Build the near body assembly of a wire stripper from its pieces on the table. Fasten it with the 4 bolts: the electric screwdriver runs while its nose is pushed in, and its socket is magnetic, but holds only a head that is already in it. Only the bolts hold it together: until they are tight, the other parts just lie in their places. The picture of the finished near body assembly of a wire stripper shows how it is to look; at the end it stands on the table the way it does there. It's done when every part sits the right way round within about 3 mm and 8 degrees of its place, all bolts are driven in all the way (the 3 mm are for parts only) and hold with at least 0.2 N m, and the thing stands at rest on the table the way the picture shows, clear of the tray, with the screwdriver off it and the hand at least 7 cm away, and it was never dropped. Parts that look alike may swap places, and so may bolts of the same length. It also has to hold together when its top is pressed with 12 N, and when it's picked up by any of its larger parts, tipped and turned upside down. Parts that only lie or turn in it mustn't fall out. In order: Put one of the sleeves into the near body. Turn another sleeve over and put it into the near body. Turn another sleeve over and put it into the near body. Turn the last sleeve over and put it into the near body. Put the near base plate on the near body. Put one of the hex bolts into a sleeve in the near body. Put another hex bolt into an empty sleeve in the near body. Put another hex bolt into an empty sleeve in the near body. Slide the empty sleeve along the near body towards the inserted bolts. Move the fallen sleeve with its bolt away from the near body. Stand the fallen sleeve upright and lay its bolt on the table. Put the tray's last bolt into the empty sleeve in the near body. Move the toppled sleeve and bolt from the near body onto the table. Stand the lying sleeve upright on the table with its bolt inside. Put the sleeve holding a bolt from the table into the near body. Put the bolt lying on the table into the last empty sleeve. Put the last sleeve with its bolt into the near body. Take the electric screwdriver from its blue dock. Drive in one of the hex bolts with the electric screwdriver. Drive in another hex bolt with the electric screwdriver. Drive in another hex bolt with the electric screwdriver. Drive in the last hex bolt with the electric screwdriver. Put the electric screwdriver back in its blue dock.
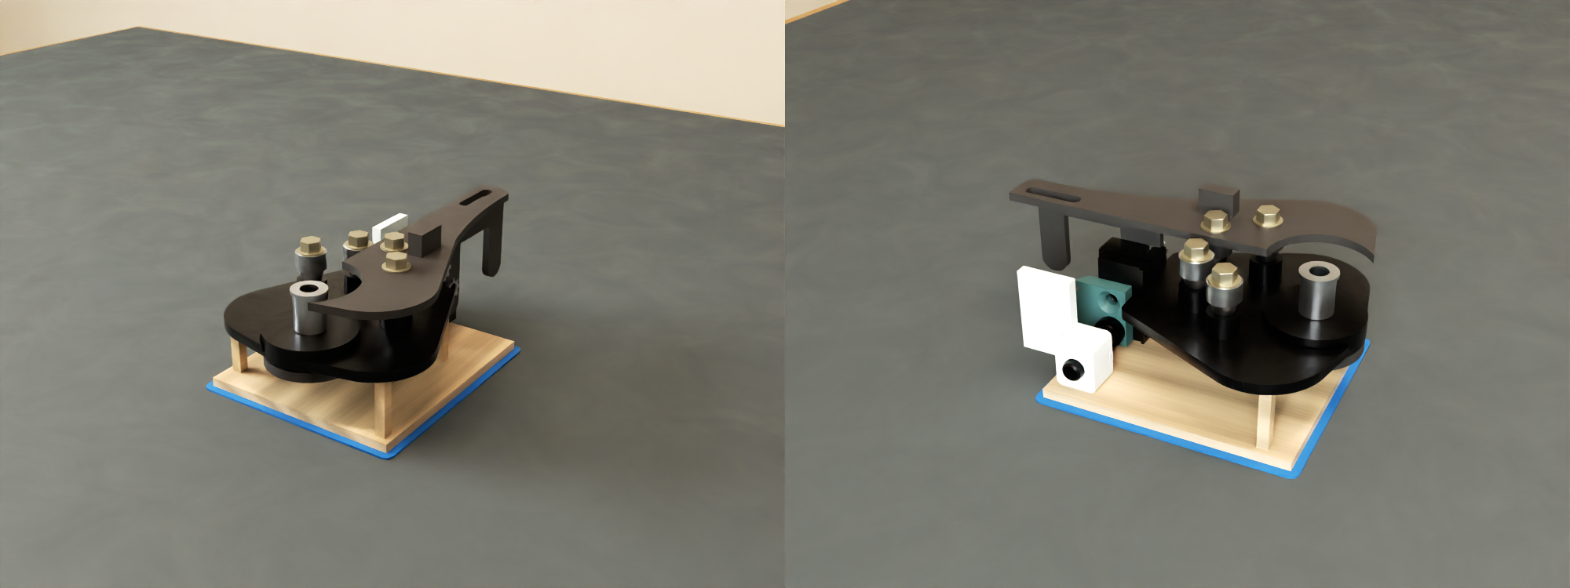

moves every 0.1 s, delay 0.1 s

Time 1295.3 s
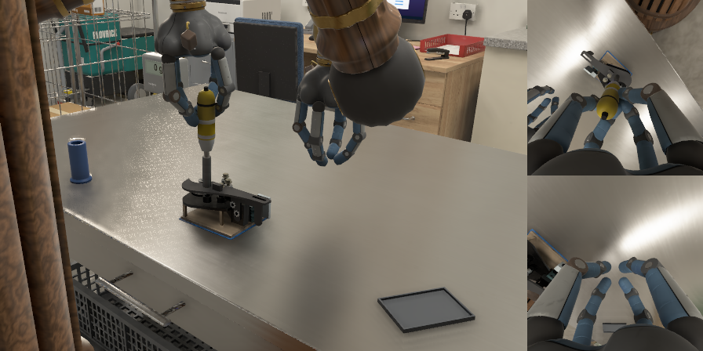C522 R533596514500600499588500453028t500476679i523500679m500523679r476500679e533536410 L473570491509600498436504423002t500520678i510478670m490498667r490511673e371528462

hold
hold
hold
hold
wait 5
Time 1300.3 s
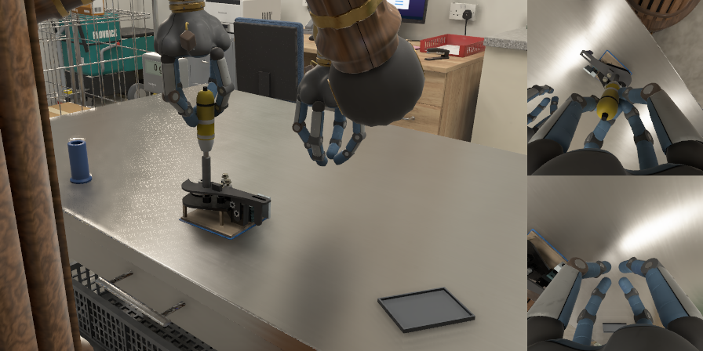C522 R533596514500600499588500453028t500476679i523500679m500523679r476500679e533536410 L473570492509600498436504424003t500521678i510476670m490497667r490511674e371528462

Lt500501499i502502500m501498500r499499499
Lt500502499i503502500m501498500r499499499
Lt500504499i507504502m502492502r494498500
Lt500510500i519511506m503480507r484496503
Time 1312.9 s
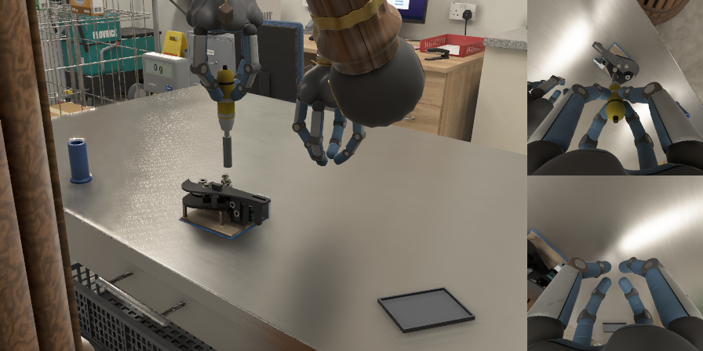C522 R533596514500600499588500453028t500476679i523500679m500523679r476500679e533536410 L484560497500600500435500424024t500521678i521497678m496478678r477503678e383512477

hold
hold
Li469503479
hold
hold
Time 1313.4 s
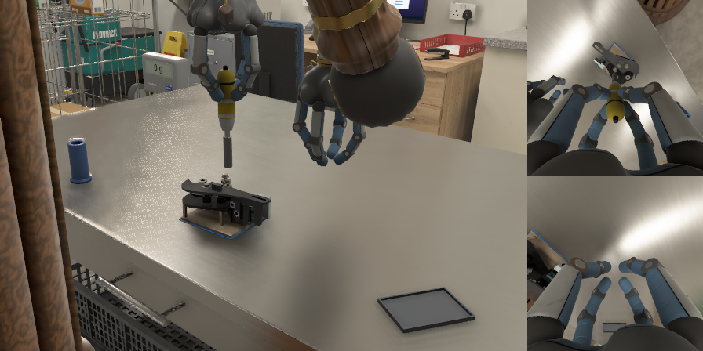C522 R533596514500600499588500453028t500476679i523500679m500523679r476500679e533536410 L484561497500600500435500424024t500521678i521497678m496478678r477503678e383512477

hold
hold
hold
hold
hold
hold
hold
hold
hold
hold
hold
hold
hold
Lm504531480
hold
hold
hold
hold
Lr533498479
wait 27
L499498499500501500500
L499500498500506500500e499495504
L498502497500513500500
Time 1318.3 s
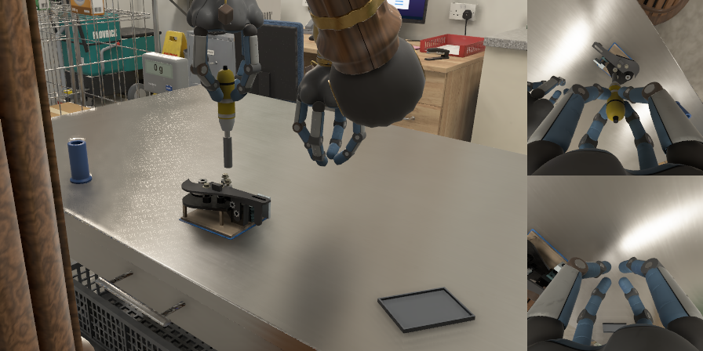C522 R533596514500600499588500453028t500476679i523500679m500523679r476500679e533536410 L484561497500600500432500426024t500521678i521497678m496478678r477503678e383511478

L498502497500516500500
L498503496500516499500t500477486
L498503496500516499500
L498503497500515500500
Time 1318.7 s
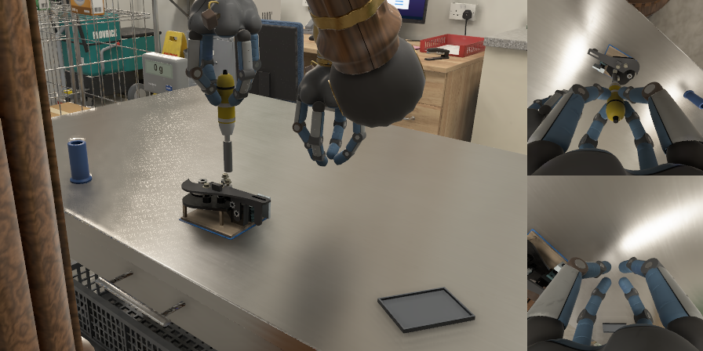C522 R533596514500600499588500453028t500476679i523500679m500523679r476500679e533536410 L484563496501600500416501445024t500521678i521497678m496478678r477503678e381510479

L498504498500510500500
L499505499500504500500
L499503499
hold
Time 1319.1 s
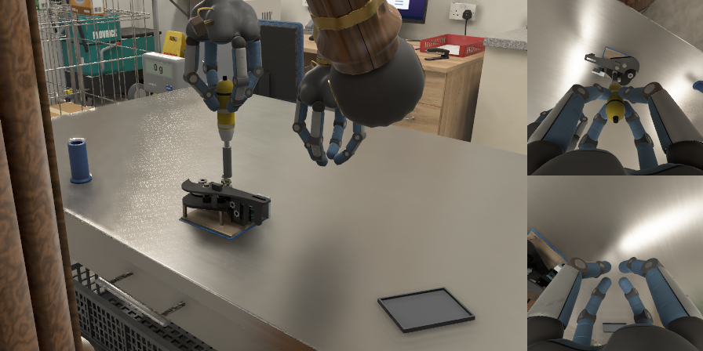C522 R533596514500600499588500453028t500476679i523500679m500523679r476500679e533536410 L484565496500600500412500453024t500521678i521497678m496478678r477503678e381510479

hold
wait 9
L499500499
L499502499
L499502499i469502479
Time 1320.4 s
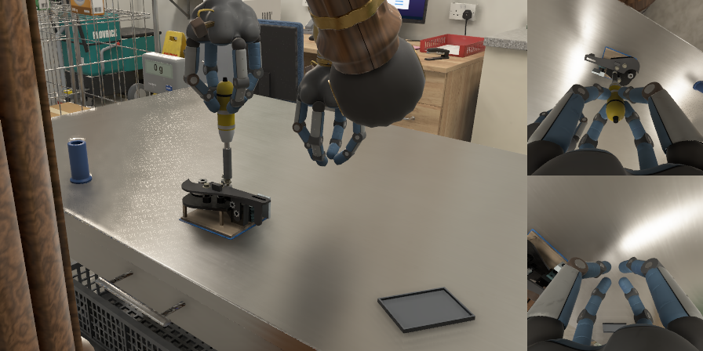C522 R533596514500600499588500453028t500476679i523500679m500523679r476500679e533536410 L484566495500600500412500453024t500521678i521497678m496478678r477503678e381510479

L499501499m503531481
hold
Li469503479
Lm504531480
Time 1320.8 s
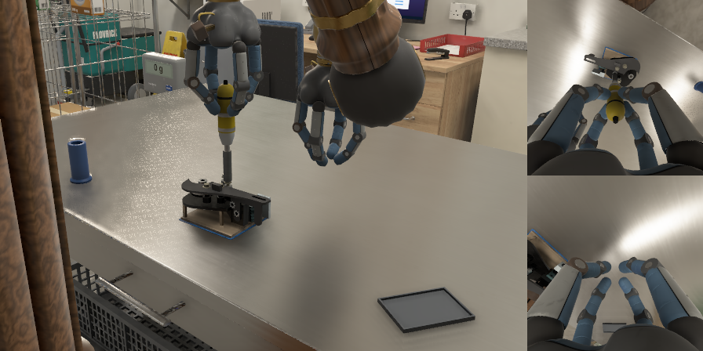C522 R533596514500600499588500453028t500476679i523500679m500523679r476500679e533536410 L484567495500600500412500453024t500521678i521496677m495477678r477503678e381511479

hold
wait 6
L498499499
L498500499e500497502
L499501499
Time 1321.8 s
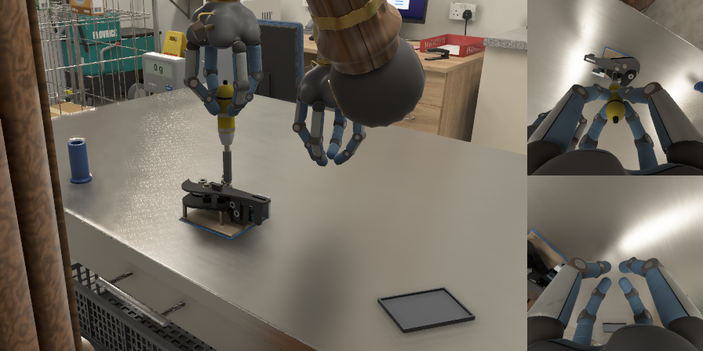C522 R533596514500600499588500453028t500476679i523500679m500523679r476500679e533536410 L484567495500600500412500453024t500521678i521496677m495477678r477503678e381510479

L499502500
L499502499
L499503499
L499504500i469504479r533497479
